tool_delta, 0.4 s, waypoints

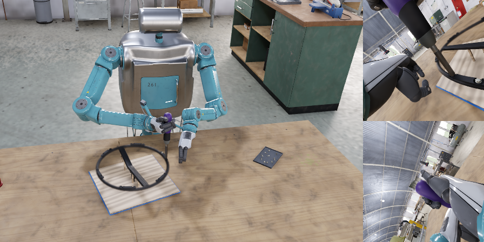R 34 794 1309, 93 -38 -1, 0 4 -100, 0, tips 64 97 78, 21 32 81, 5 28 66. L 44 987 1273, -12 93 -34, 4 35 94, 4, tips 18 -34 106, 18 -61 108, 6 -44 74. Base. Camera 1093, 3 52 85, 100 -5 0

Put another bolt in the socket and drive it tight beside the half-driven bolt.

R499498502500500500500t501498502i501501489m500505492 Lt500500501i500500500m500500499
